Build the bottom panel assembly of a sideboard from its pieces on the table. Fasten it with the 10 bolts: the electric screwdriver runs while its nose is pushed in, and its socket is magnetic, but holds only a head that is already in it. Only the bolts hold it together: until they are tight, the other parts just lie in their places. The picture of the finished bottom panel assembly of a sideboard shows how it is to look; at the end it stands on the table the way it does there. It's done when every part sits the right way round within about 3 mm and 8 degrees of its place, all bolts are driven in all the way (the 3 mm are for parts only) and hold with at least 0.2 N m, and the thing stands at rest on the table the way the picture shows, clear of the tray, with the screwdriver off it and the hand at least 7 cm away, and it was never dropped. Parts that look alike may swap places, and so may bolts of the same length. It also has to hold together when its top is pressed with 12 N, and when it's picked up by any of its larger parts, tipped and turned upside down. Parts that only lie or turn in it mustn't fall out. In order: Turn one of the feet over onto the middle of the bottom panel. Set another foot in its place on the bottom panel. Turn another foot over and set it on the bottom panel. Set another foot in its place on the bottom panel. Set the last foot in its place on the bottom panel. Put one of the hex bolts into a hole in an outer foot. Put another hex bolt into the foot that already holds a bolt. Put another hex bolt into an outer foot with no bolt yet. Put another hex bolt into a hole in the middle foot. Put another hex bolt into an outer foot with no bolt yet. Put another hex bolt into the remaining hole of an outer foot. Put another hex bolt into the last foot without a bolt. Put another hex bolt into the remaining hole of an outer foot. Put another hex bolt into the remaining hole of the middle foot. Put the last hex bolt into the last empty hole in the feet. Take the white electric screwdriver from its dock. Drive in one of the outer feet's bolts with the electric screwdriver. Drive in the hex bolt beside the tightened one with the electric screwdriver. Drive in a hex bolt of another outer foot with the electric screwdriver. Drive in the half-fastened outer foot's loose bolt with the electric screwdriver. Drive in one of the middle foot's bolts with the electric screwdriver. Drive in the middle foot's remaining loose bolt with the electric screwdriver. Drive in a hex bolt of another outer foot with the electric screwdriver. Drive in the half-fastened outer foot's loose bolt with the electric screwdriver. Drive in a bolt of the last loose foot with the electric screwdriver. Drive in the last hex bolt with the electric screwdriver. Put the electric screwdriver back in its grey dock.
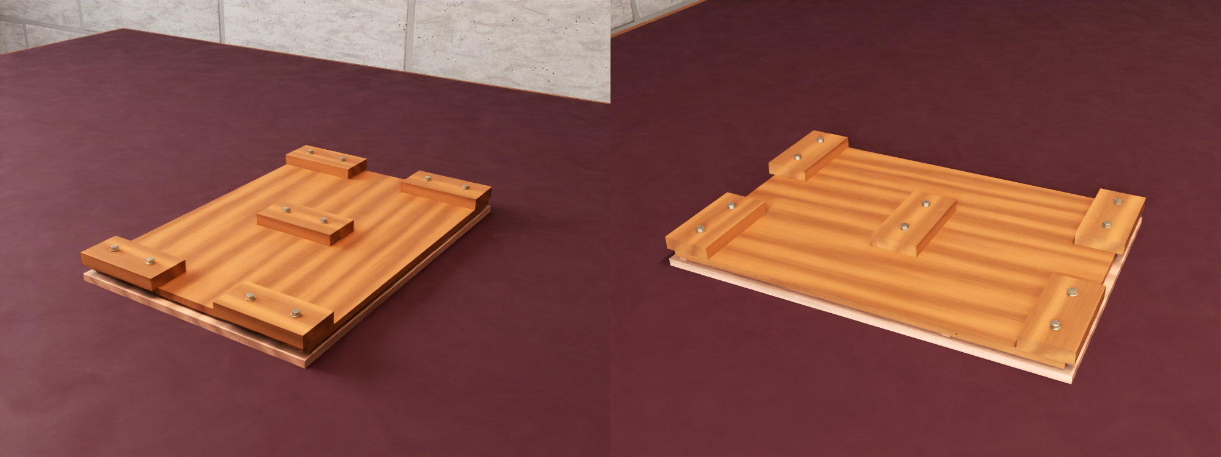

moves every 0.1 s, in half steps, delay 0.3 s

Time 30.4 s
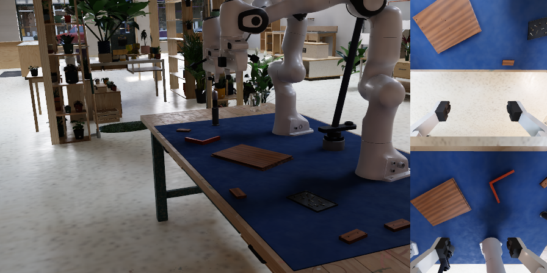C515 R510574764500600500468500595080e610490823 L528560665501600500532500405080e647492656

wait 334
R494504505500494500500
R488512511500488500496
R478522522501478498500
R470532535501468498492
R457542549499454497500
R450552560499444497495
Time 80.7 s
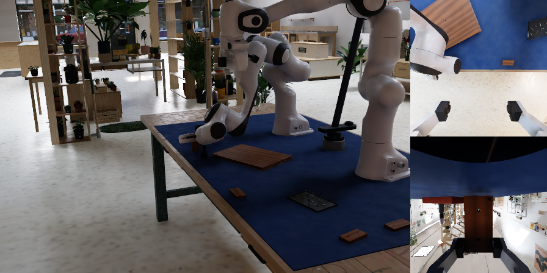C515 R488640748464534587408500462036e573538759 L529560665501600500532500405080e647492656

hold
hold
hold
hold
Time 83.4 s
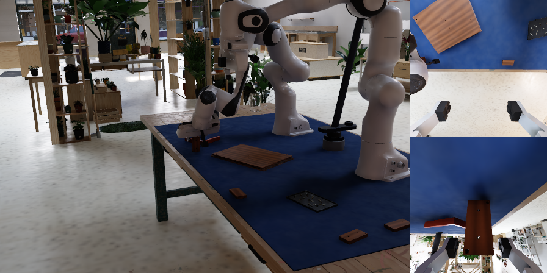C515 R487641749478582552408500461056e567520777 L529560665501600501532500405080e647492656

R497498503442502477500
R499500504442502477500
R499500504441500475500
R496500505441500475500
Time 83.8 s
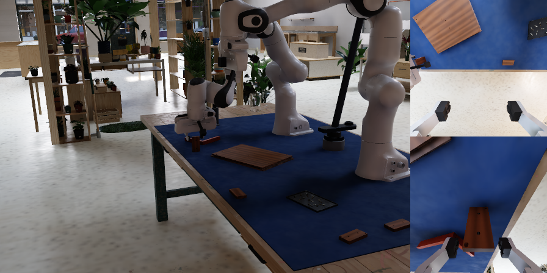C515 R487640750494599515408500461056e562513791 L528560665501600501532500405080e647492656

R497500503441502475500e458516579
R499500502443502475500
R499500502443500475500
R497498501444500478500
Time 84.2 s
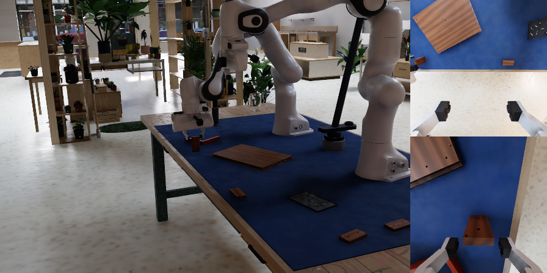C515 R487640750511596475408500461056e555512807 L529560665501600500532500405080e647492656

R497498501452502480500
R497496501463502484500
R500498500474500490500
R500498500483500493500
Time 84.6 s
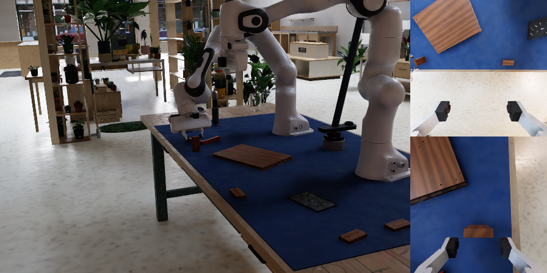C515 R486640751524577441408499461056e546518823 L529560665501600500532500405080e647492656

R500500500491500495500
hold
hold
hold
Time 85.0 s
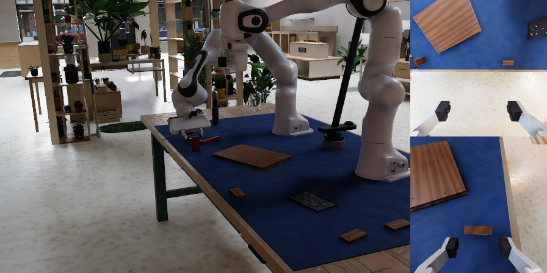C515 R486639751529565430408500462056e542523831 L528560665501600501532500405080e647492656

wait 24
R503500499
hold
R502502494
R502504492
R505504491500498500500
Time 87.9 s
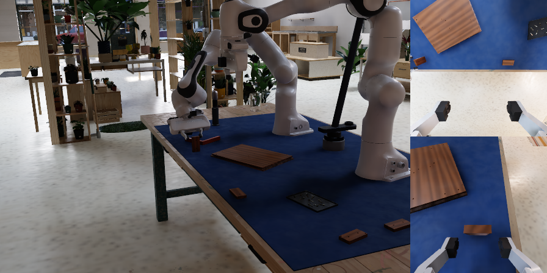C515 R486640751529564429408500462056e542524832 L528560665501600500532500405080e647492656

R504504493
R504502493
R504502495
hold
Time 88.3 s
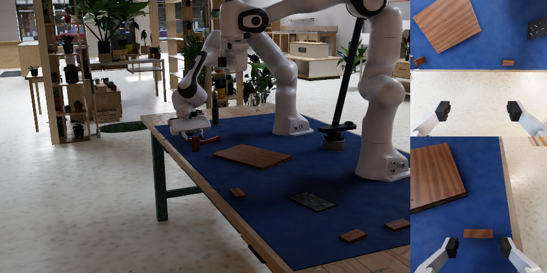C515 R487640750529564429408500462056e542524831 L528560665501600500532500405080e647492656

hold
R500500500500500500494
hold
hold
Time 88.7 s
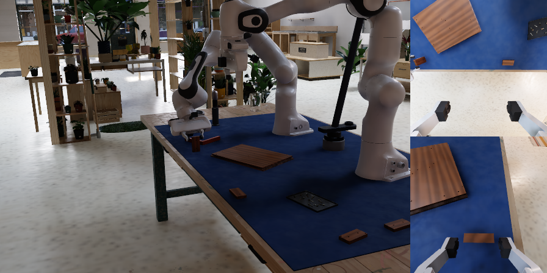C515 R487641749530564429408500461056e541524831 L528560665501600500532500405080e647492656

R500500500500500500494
hold
R500500500500500500494
hold
R500500500500500500494
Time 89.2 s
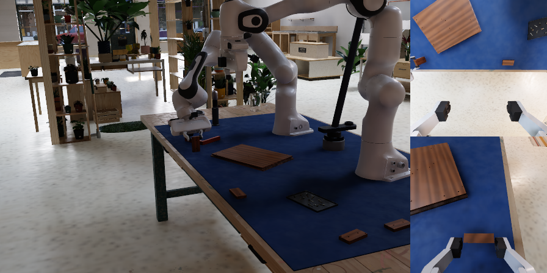C515 R487641749530564429408500461045e541524831 L528560665501600500532500405080e647492656

hold
R500500500500500500494
hold
hold
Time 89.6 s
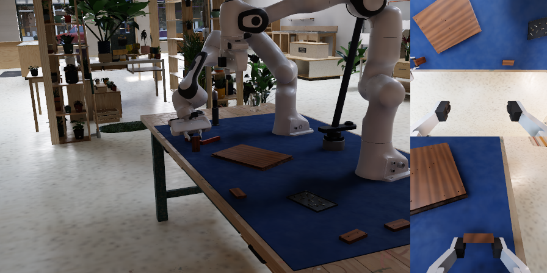C515 R487641749530564429408500461036e541524831 L528560665501600500532500405080e647492656

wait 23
R500496500 L499500496
R500492500 L500502487
R503484497503500497500 L500506468500498500500
R508476494504500493500 L501510452500496500500
R516470490511500487500 L502512434500496500500
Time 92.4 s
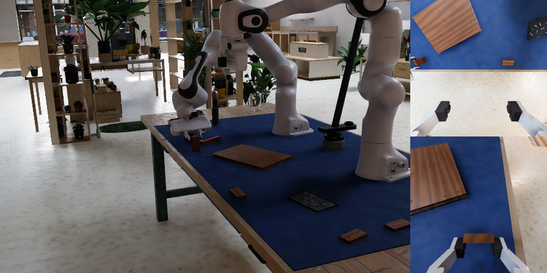C515 R487640749530564429408500461036e542524831 L528560664501600500532500405080e647492656

R526470485518500476500 L505516420500494500500
R537474476527500469500 L507518406500494500500
R543480472535502463500 L510520402500494500500
R544488466541504463500 L515520400500494500500
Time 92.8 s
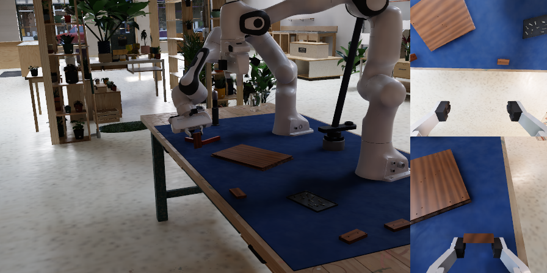C515 R490635747534566433408509462036e544521829 L529562653501600500535500406080e647492654

R545492464547504465500 L519522401500492500500
R549498465552506468500 L522522404499492502500
R549502465555506473500 L526522405500494500500
R551504466555508478500 L528518406498494499500
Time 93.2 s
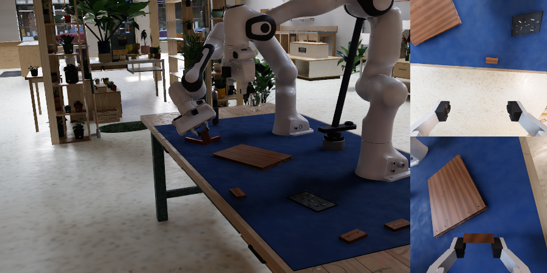C515 R499631741551570450414542472036e547517820 L531567633501600501539501408080e648492652

R552506468558508483500 L532520405498494499500
R551506470560510490500 L535520410500494500500
R551504472561510494500 L536518413500492500500
R553504473559512500500 L534516425
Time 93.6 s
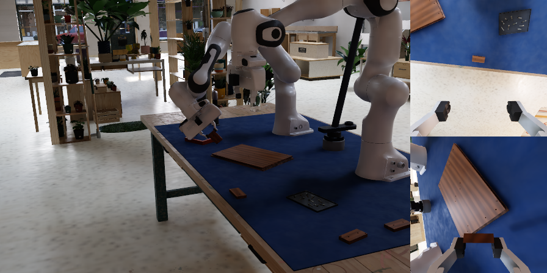C515 R509632734562574475423564499036e548518809 L537571613501600501543500410080e648492649

R554508475560512504500 L531514436498496499500
R554510475558512510500 L523510453498496499500
R553512477558512516500 L516506469
R552514477554512521500 L509504484
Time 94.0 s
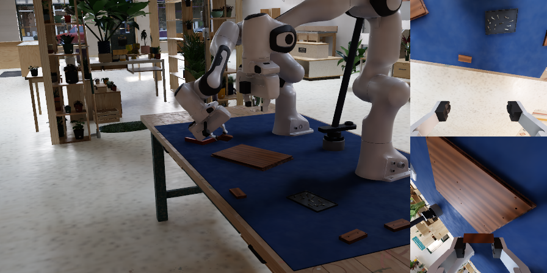C515 R520633728564577502427559534036e552519797 L544575595501600501547501412080e649493646

R551518478551514525500
R545520485545512525500
R538518487537510522500
R526514490526506517500
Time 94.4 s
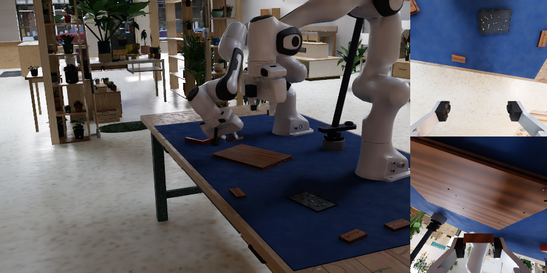C515 R531635723556578528427530561036e557520787 L547576590501600501548500412080e649493645

R517510493517504512500
R509506497
hold
R500500500500500500500
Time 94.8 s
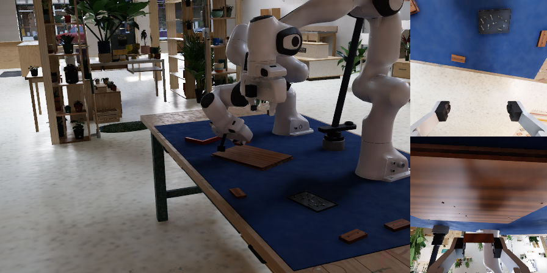C515 R538639721547577544429503570036e562522778 L547576590501600500548500412080e649493645

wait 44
R505502497
R509506492500502500500
R521514481
R530518472
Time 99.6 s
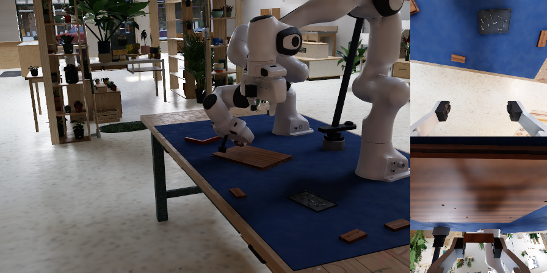C515 R539640721546577545430500571036e563523777 L547576590501600500548500412080e649493645

R533524469
R525526474498502499500
R515528486
R506526494
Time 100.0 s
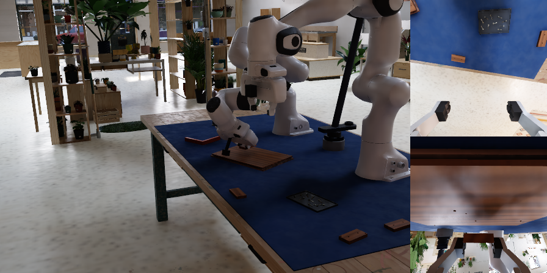C515 R544643716546576545430500571036e563525775 L547576590501600500548500412080e649493645

R503522499
R500514500
R500508500
hold
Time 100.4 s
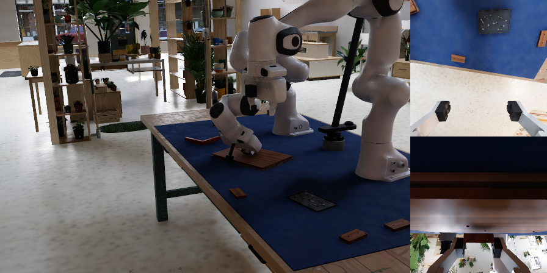C515 R547648714547576544431501572036e562529772 L547576590501600500548500412080e649493645

R500502500
hold
hold
hold
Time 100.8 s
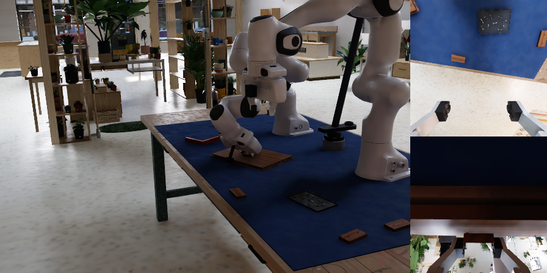C515 R547650714547577544431501572036e562530772 L547576590501600500548500412080e649493645

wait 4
R500500500500500500515
R500500500501500498514
hold
R500500500500500500500
R500500500
R500500500499500502500
R501498503497500503500
